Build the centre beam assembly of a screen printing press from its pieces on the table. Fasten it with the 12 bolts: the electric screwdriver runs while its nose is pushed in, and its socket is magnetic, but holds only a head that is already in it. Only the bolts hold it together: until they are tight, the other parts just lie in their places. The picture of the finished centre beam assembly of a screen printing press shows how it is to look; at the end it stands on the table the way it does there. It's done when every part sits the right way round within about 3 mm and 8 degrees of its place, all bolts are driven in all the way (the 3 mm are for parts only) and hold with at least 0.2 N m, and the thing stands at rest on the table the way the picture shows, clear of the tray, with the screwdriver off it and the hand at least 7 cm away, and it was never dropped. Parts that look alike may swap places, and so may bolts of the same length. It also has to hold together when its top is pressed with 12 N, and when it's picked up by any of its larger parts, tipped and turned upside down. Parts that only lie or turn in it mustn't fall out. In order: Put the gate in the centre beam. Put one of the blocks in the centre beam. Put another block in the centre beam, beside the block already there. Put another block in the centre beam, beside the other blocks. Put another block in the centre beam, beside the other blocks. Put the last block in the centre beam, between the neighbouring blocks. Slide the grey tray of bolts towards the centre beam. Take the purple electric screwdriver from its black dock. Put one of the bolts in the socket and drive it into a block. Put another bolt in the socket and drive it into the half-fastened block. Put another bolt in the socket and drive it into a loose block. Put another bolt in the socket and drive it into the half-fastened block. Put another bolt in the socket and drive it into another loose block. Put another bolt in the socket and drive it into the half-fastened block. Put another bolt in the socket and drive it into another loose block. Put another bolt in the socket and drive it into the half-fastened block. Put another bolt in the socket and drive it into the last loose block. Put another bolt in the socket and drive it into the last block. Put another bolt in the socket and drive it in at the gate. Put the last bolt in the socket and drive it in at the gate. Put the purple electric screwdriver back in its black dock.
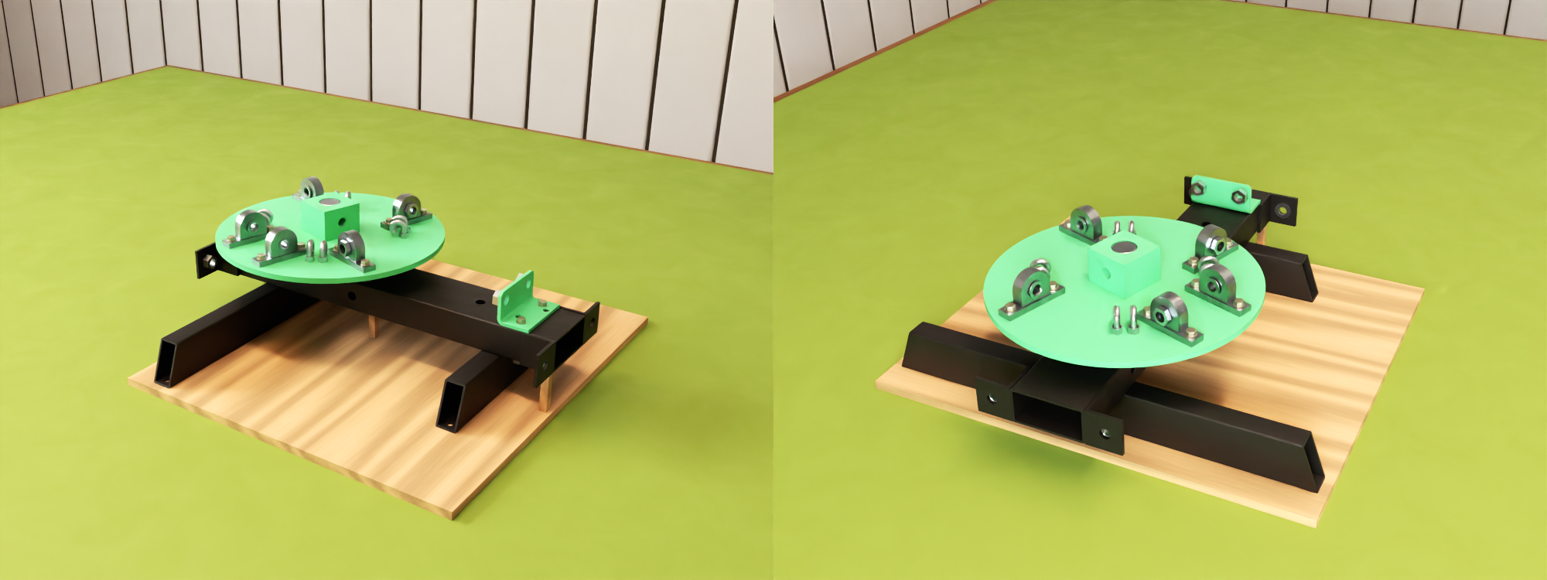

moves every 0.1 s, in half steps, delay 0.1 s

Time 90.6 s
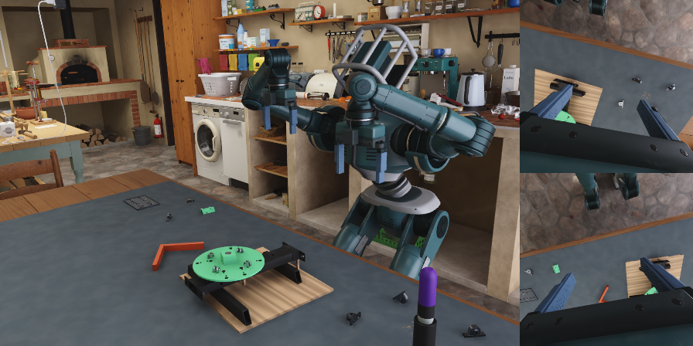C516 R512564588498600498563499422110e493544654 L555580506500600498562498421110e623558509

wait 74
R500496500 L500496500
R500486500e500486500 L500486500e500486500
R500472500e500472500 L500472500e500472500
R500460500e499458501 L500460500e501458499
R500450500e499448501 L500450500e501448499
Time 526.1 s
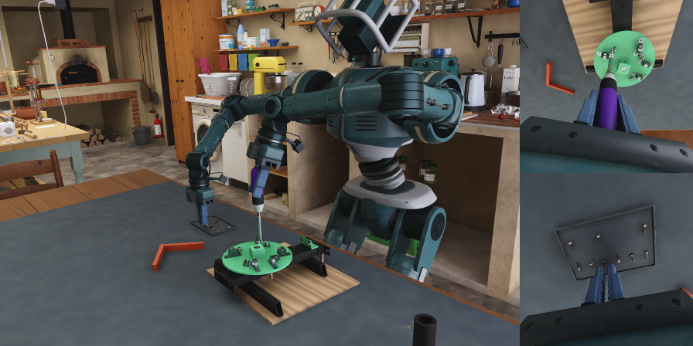C516 R445642595498600498561500421007e473554657 L491589509467594489525498403029e565526467

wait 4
R500500500500502500500 L500500500
R500504500500504500500 L501504499
R500510500500506500500 L500508500
R500514500500506500500 L501510501
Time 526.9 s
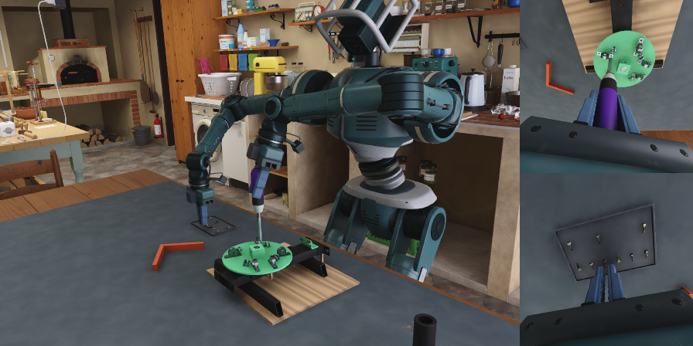C516 R445642595498600498560500420007e473554657 L491590509467594489525497403029e565526467

R501516501500506500500 L500508503
R501512501 L501504501
R501508501
R500504500 L501500499
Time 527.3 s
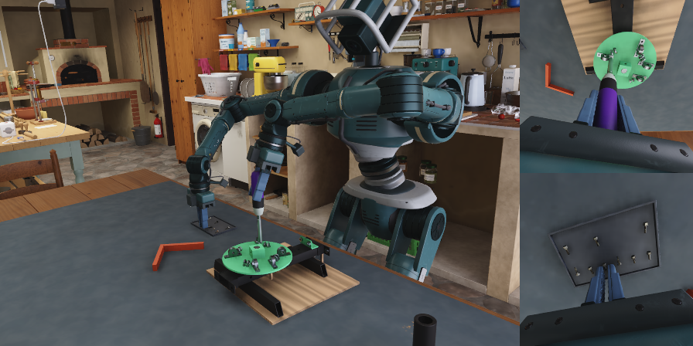C516 R445645595498600498557500418007e473555656 L491591510467594489525498403029e565527467

L499502499
L499504499
L500502500
L503502500
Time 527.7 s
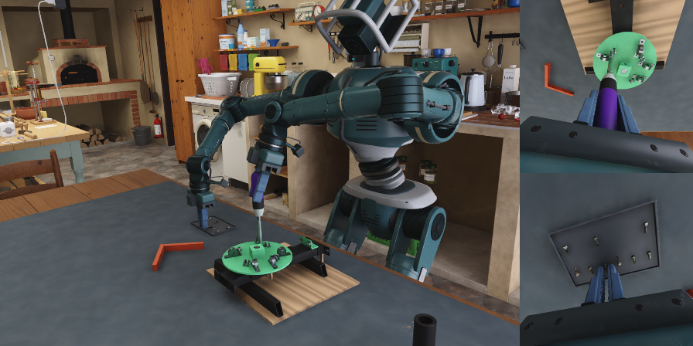C516 R445645595498600498557500418007e473555656 L491592509467594489525498403029e565527467

hold
hold
hold
R500502500500500500493
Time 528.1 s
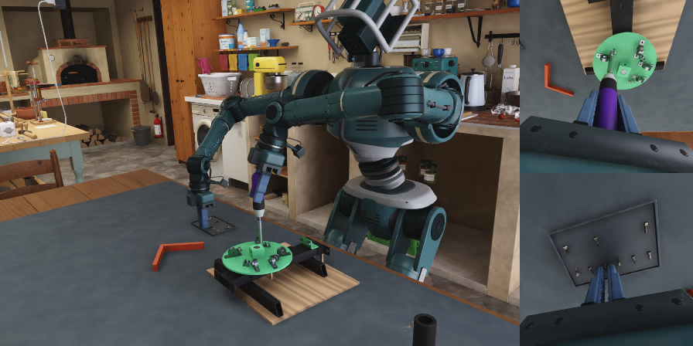C516 R445645595498600498557500418007e473555656 L491592509466594489525498403029e565527466

hold
hold
hold
hold
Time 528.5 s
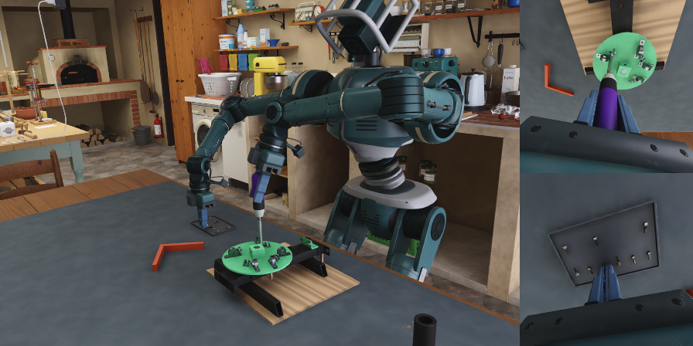C516 R445645595498600498557500418001e473555656 L491592509466594489525498403029e565527466

hold
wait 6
R500498500 L500500500
R500490500
R504476496497502497500 L500504500
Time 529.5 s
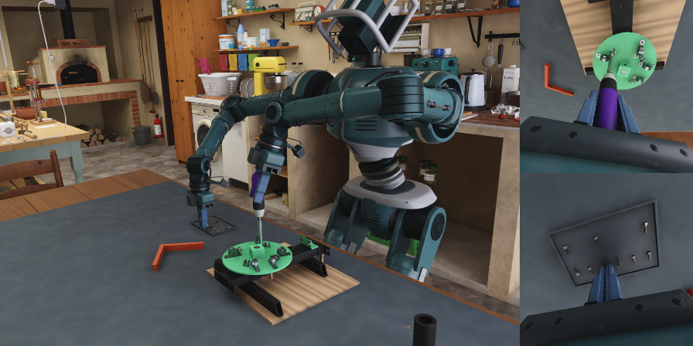C516 R445645595498600498557500418002e473555656 L491592509467594489525498403029e565528466

R513458485494510492500 L499506501
R524444473489518482500 L499508501
R539434460485528472500 L501508501
R550432448481534464500 L501512501
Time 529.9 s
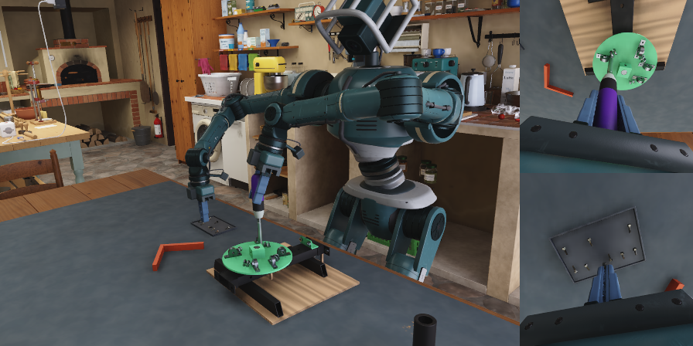C516 R448637592504600494551493414002e474553658 L491593509467594489525497403029e565528467

R558438439483536460500 L500516500
R562452432484538455500 L500516500
R569470428487538452500 L500516500
R573484426488536451500 L501518499
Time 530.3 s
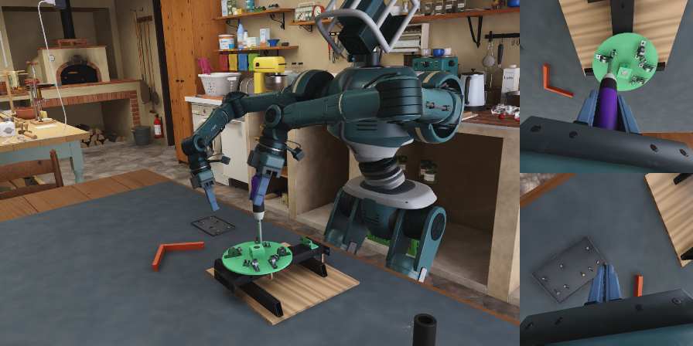C516 R458624580527594478522471407002e474552658 L491594510467594489525497403029e565528467

R576490423491534451500e486516474
R576492423494532451500
R576492420496530448500
R577492422496528445500
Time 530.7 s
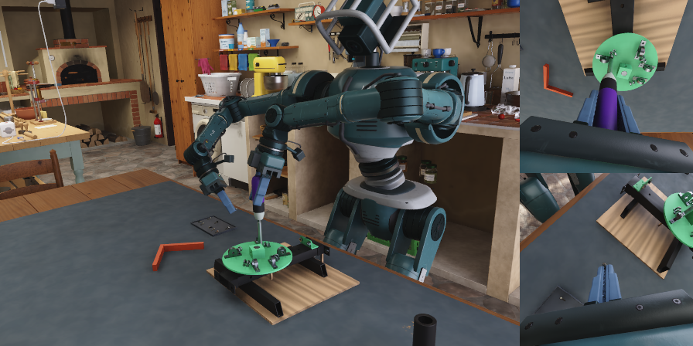C516 R473621565550578462487464408002e471555653 L491594510466593489525497403029e565529466

R573490423498526446500
R570494426500524446500
R569500428502520445500
R566508431502516445500e501554449
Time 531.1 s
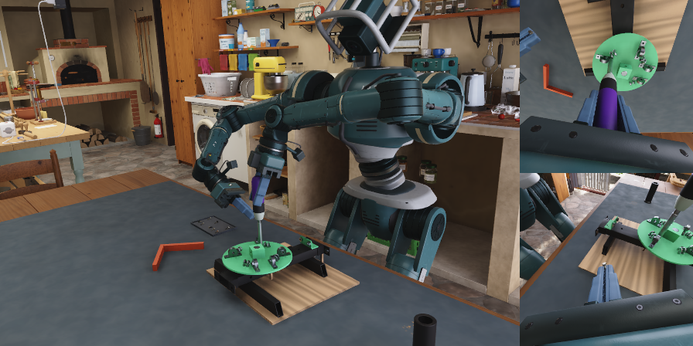C516 R489620549568554450457474414002e469564645 L491594509466594489525497403029e565529466

R559514435502514448500
R549516447502512456500
R532512465503508470500
R516508482502504483500
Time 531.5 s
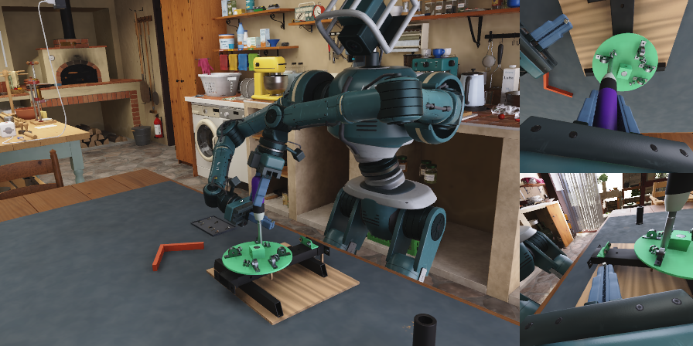C516 R501623536578527443442495419002e470576634 L491595509466594489525497403029e565529466

R507504493 L500514500
hold
hold
hold
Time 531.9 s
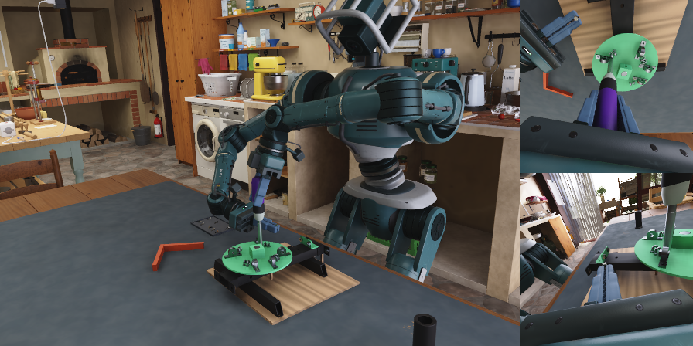C516 R504624534578522442440500420002e471579632 L491595510467594489525497403029e565529467

hold
hold
hold
hold
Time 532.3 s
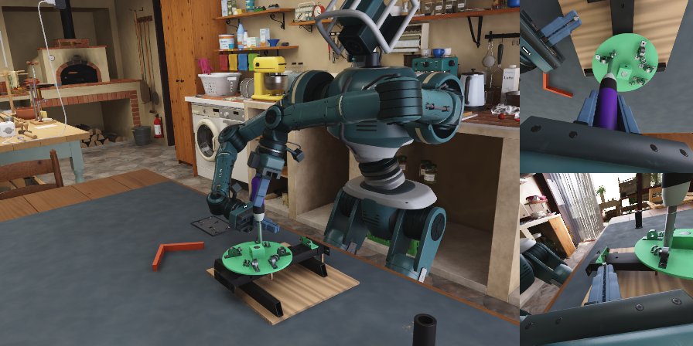C516 R504624534578522442441500420002e471579632 L491595509467594489525497403029e565529467

hold
hold
hold
hold
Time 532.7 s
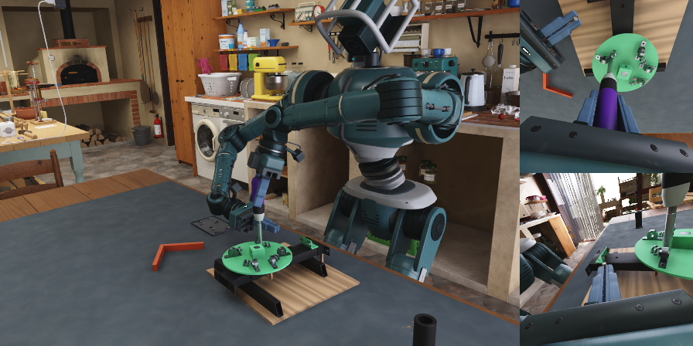C516 R504624534578522442441500420002e471579632 L491595509467594489525497403029e565529467

hold
hold
hold
hold
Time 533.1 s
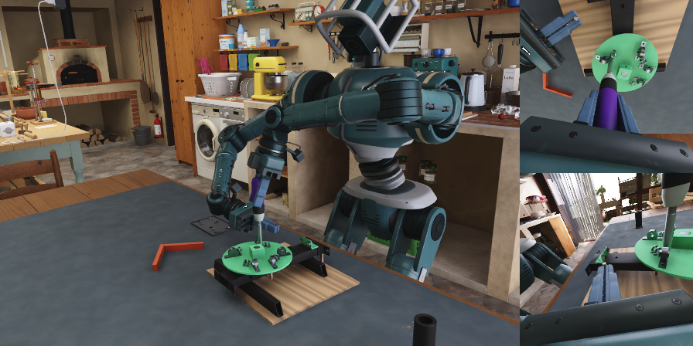C516 R504624534578522442441500420002e471578632 L491595509467594489526497403029e565529467

hold
hold
L500508500
L501502499
L501494499
